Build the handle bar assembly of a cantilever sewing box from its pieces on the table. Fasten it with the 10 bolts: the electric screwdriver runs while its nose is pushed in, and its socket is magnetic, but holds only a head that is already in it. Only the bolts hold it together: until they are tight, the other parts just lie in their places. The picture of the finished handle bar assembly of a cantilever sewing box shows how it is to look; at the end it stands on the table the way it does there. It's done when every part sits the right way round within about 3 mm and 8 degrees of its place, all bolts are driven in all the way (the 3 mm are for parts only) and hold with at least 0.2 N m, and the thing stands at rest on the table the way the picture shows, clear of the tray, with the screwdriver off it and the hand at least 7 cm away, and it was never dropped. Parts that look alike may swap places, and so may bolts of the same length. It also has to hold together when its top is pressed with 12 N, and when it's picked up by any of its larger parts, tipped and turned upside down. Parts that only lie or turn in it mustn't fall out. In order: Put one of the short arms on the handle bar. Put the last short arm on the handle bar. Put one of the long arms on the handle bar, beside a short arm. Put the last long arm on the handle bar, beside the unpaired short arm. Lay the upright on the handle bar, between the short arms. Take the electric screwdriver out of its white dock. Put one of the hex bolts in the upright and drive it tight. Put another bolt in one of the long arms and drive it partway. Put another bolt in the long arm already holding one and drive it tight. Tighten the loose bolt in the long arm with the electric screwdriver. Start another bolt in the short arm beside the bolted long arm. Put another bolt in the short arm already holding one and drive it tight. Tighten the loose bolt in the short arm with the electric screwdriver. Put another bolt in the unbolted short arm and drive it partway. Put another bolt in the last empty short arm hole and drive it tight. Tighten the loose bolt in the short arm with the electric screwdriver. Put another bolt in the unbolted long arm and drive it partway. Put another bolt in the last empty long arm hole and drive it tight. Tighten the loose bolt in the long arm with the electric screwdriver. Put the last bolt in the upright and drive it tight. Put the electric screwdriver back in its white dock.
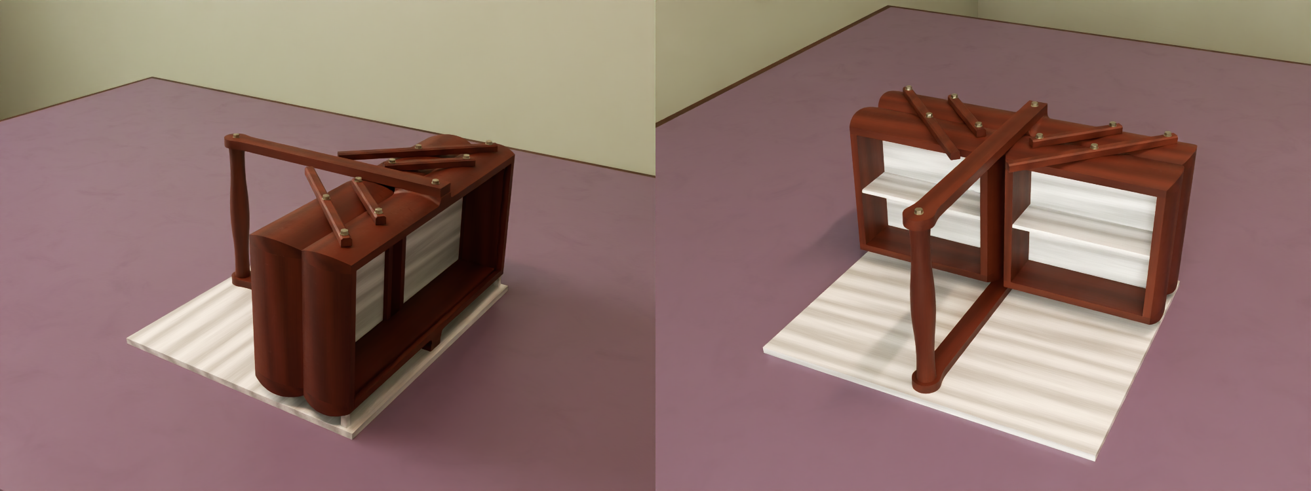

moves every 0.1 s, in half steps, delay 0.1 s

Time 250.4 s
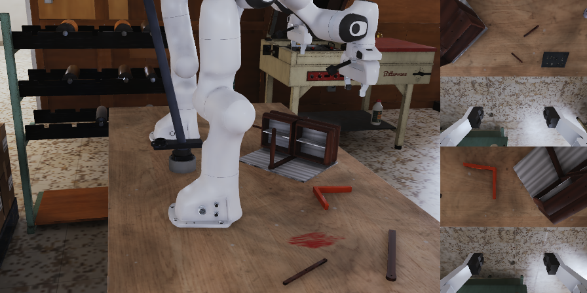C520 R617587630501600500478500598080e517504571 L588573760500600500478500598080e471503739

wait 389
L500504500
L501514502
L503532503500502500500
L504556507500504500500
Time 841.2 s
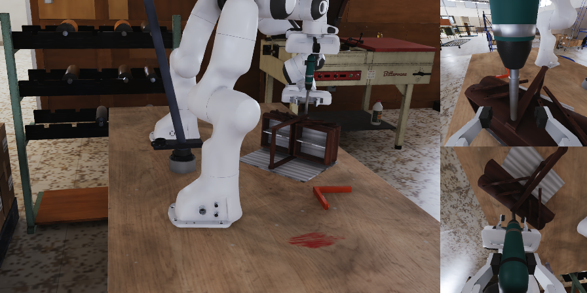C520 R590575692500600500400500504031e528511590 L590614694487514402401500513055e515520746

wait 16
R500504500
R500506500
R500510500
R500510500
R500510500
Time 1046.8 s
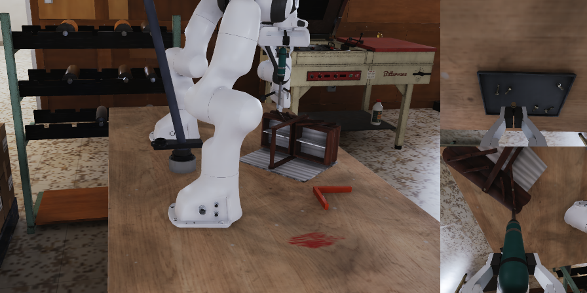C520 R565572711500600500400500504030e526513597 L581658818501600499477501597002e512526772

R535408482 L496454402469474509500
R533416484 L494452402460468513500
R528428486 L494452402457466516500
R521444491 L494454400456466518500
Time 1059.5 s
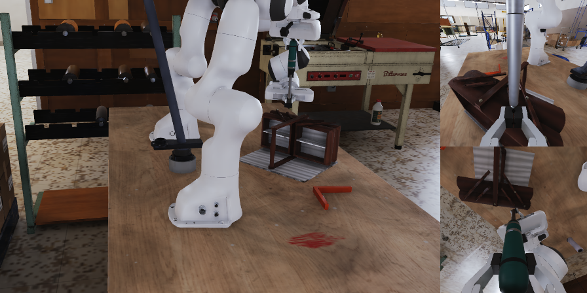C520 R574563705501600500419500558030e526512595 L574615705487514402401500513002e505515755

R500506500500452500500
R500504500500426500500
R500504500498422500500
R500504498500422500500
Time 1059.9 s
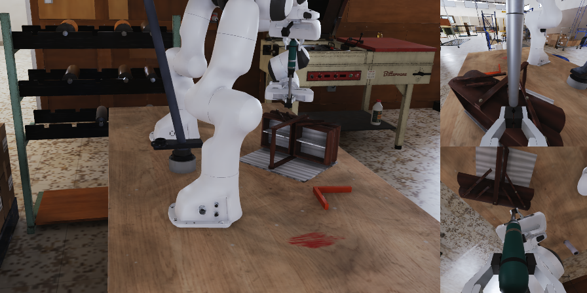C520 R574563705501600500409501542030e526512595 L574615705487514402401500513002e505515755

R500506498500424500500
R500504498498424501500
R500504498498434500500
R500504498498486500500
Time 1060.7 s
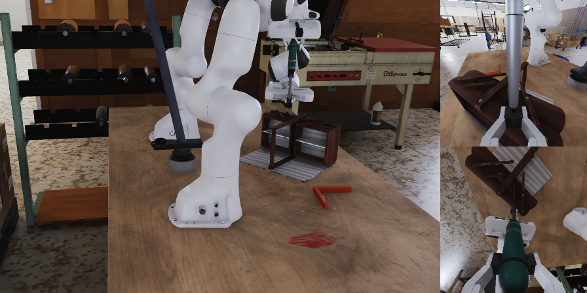C520 R574563705501600501400501496030e526512594 L574615705487514402401500513002e505515755

R500502500498576500500
R500502498498576500500
R500502498498570500500
R500502500498544500500
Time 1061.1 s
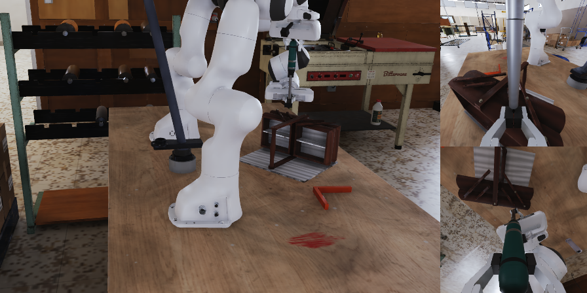C520 R574564705501600501418500558030e526512595 L574615705487514402401500513001e505515755

hold
hold
hold
hold
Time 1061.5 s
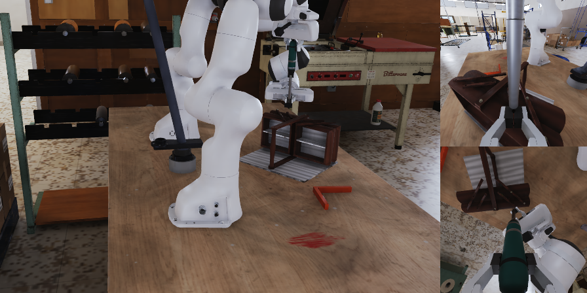C520 R574564705501600500431500572030e526512595 L574615705487514402401500513002e505515755

hold
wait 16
R500502500498486500500 L500500500500500500540
R500502500498456500500 L500500500500500500540
R500502498500432500500 L500498500498500500540
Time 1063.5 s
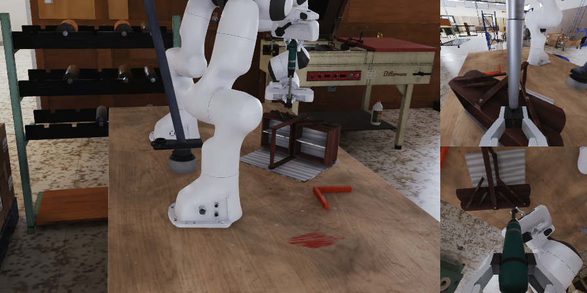C520 R574564705500600500425500566030e526512595 L574615705487514402401500513009e505515755

R502500499500426498500 L500498502500500500539
R498496500500426500500 L500500502500500500500
R498496500500430500500
R502498499500456500500
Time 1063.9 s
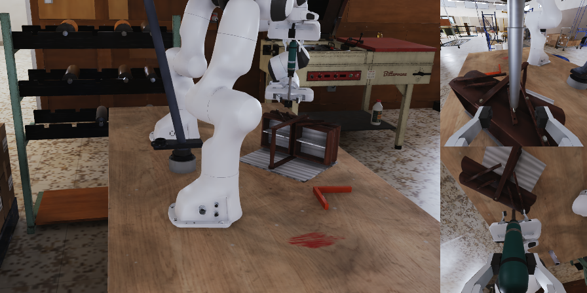C520 R574564705501600500403501523030e526512595 L574614705487514402401500513056e505515755

hold
R498504500
R495516497
R489528493
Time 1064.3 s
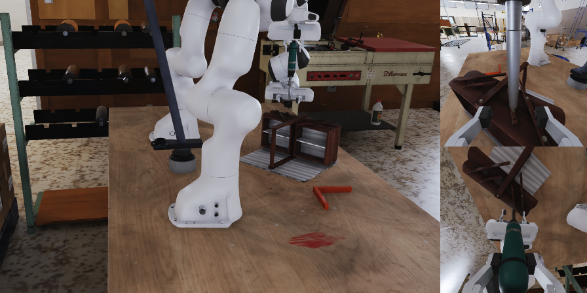C520 R574565705501600500400501504030e526512594 L574615705487514402401500513056e505515755

R488534491
R490530491
R493520494
hold
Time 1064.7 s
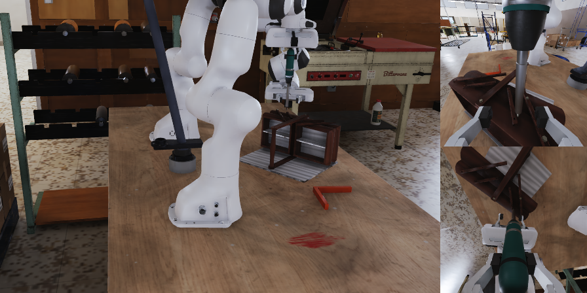C520 R571572703501600500400501504030e525511593 L574615705487514402401500513056e505515755

hold
R500498500
hold
Le503498488
hold
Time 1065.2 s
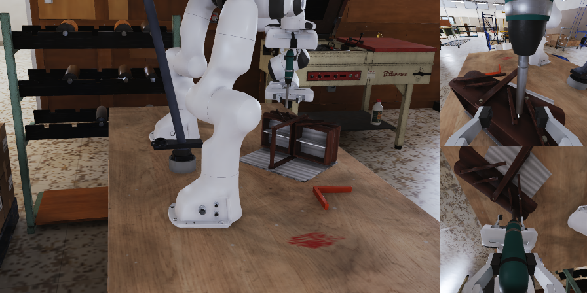C520 R571573703501600500400501504030e525511592 L574615705487514402401500513056e505515755

hold
hold
hold
hold
hold
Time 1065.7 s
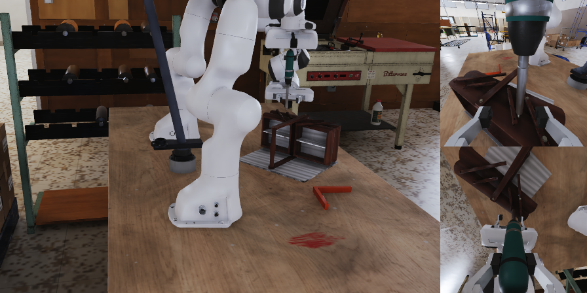C520 R571573703501600500400501504030e525511592 L574615705487514402401500513056e505515753

hold
hold
hold
hold
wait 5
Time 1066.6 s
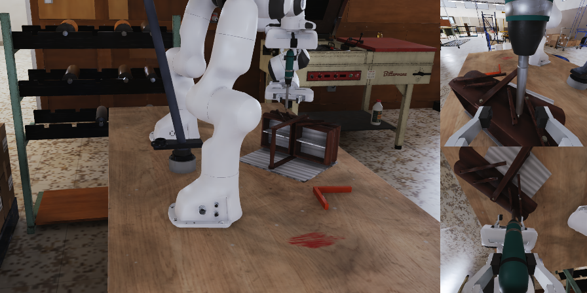C520 R571573703501600500400501504030e525511592 L574615705487514402401500513056e505515753

hold
hold
hold
hold
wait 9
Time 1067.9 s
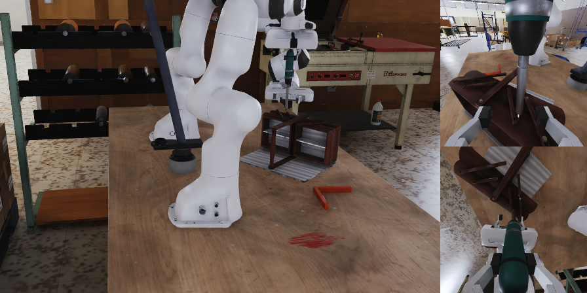C520 R571573703501600500400501504030e525511592 L574615705487514402401500513056e505515753

hold
hold
hold
hold
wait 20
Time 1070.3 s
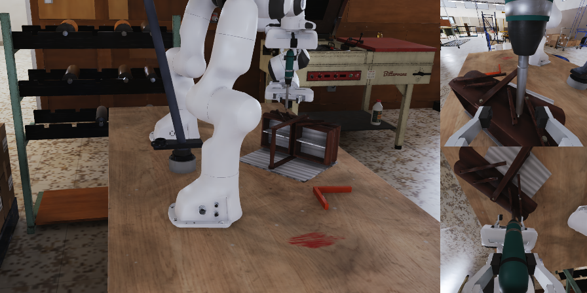C520 R571573703501600500400501504030e525511592 L574615705487514402401500513056e505515753

hold
hold
hold
hold
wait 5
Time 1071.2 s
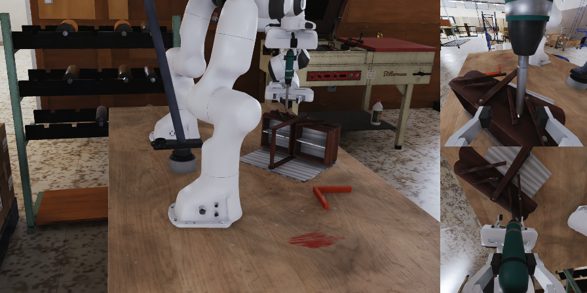C520 R571573703501600500400501504030e525511592 L574615705487514402401500513056e505515753

hold
hold
hold
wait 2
R504498501
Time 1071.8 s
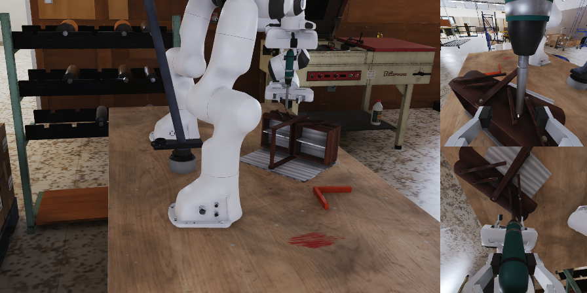C520 R571573703501600500400501504030e525511592 L574615705487514402401500513056e505515753

R505500503
R507500504
R505500503
R507500504
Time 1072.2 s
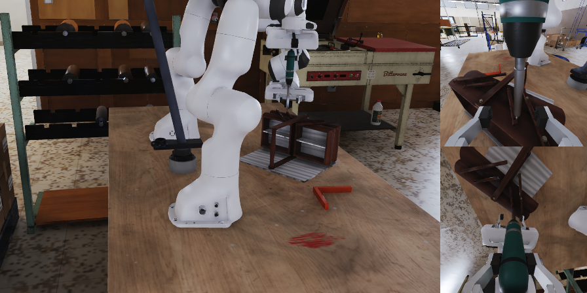C520 R572573704501600500400501504030e525511593 L574615705487514402401500513056e505515753

hold
R504500501
R502500500
R500502500
